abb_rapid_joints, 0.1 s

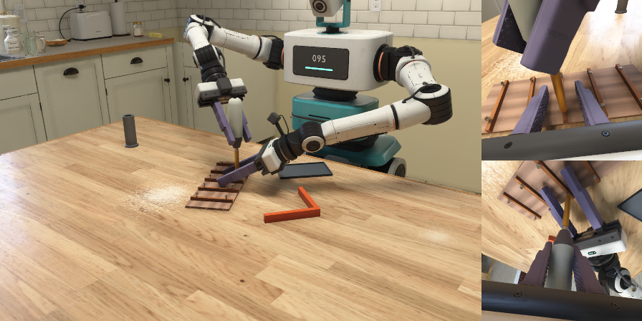R joints 113 26 -114 84 -50 36 154, 582 35 900, 27 66 -70, -93 38 0, 35. L joints 81 38 -98 91 -71 16 -29, 592 -12 784, 41 -78 -47, -89 -46 0, 48. Torso joints 199. Base. Camera 1455 799 1275, -71 -62 -35, -65 76 -3
T_ROB_R: MoveAbsJ [113.0,25.6,-113.9,84.4,-49.5,36.4,154.3], vmax, fine, tool0;
T_ROB_R: g_MoveTo 35.2;
T_ROB_L: MoveAbsJ [80.7,37.9,-98.3,91.0,-71.1,16.4,-29.4], vmax, fine, tool0;
T_ROB_L: g_MoveTo 48.1;
Set_torso [198.6];
Set_base [0.0,0.0,0.0];

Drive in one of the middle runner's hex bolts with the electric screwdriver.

T_ROB_R: MoveAbsJ [112.2,25.5,-113.9,84.0,-49.4,36.3,153.7], vmax, fine, tool0;
T_ROB_R: g_MoveTo 0.0;
T_ROB_L: MoveAbsJ [80.8,37.2,-99.4,90.2,-71.6,17.2,-29.0], vmax, fine, tool0;
T_ROB_L: g_MoveTo 48.2;
Set_base [0.1,0.0,0.0];
